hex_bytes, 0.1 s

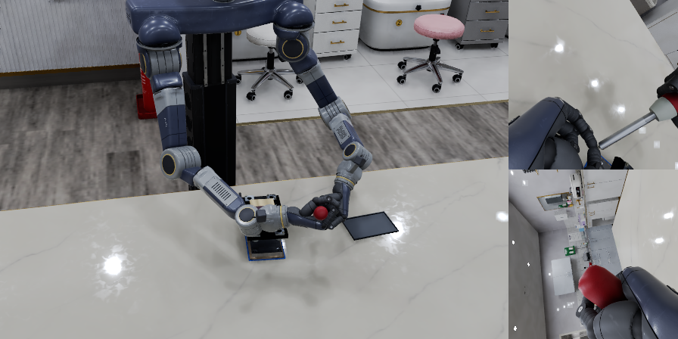R 229 884 1167, 70 -61 37, 68 44 -58, 0, tips 35 62 103, 20 36 71, 5 36 68, -9 33 63, -22 31 60. L 191 1039 1261, -89 24 -39, -45 -61 65, 0, tips 18 -39 107, 19 -53 108, 6 -45 63, -10 -43 56, -22 -42 51. Base. Camera 1149, 1 57 82, 100 -2 0

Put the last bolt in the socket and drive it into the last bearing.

800800800800800800FFF800800800800800800800800800800800800800800800800800800800800800FFF8008207FF8007EB7FF800800800800800800800800800800800800
